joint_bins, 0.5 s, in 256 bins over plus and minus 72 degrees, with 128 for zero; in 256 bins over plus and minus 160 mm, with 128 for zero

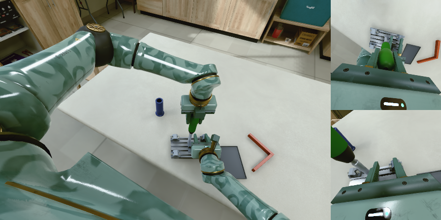R joints 32 3 -79 58 -35 -33 -81, 487 78 61, 77 44 -47, 50 -86 0, 39. L joints 82 27 -103 92 -127 86 73, 454 118 206, 1 0 -100, 50 -87 0, 36. Torso joints 449. Base. Camera 98 38 719, 53 31 -79, 50 -87 0

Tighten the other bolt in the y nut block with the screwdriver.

128 128 128 128 128 128 128 90 128 128 128 128 128 128 128 58 128 128 128 128
